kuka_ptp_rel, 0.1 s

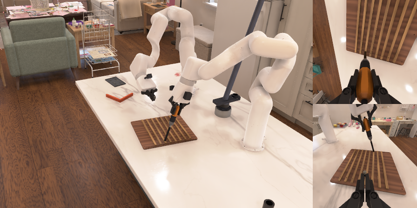R joints -39 9 30 145 70 71 -151, 410 -173 891, 0 93 -36, 100 0 0, 2. L joints 32 -17 3 146 -17 37 -43, 416 113 953, 33 0 -95, -95 0 -33, 27. Camera 1141 1253 1740, -41 -77 -49, -89 46 2

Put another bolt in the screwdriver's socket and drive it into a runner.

R: PTP_REL {A1 0.26, A2 0.06, A3 0.15, A4 -0.06, A5 0.20, A6 -0.19, A7 0.19}
R: GRIP(0.0)
L: PTP_REL {A1 -0.35, A2 -0.82, A3 0.74, A4 1.17, A5 -1.13, A6 -0.96, A7 1.43}
L: GRIP(1.1)
